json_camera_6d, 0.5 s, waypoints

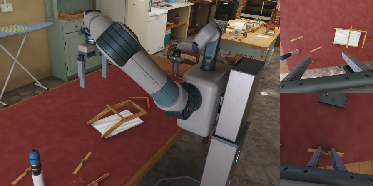R 295 -161 2117, -7 89 46, -63 -40 67, 39. L -201 -61 1082, -7 89 46, 56 -34 75, 128. Camera 1594, 6 -89 -46
{"right": {"position": [0.295, -0.161, 2.117], "rotation": [-0.776, 0.244, -0.581, -0.627, -0.396, 0.671], "gripper": 0.039}, "left": {"position": [-0.201, -0.061, 1.082], "rotation": [-0.825, -0.306, 0.476, 0.561, -0.345, 0.752], "gripper": 0.128}}

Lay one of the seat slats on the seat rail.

{"right": {"position": [0.306, -0.164, 2.125], "rotation": [-0.776, 0.246, -0.581, -0.627, -0.396, 0.670], "gripper": 0.039}, "left": {"position": [-0.201, -0.061, 1.083], "rotation": [-0.825, -0.306, 0.475, 0.561, -0.346, 0.752], "gripper": 0.128}}
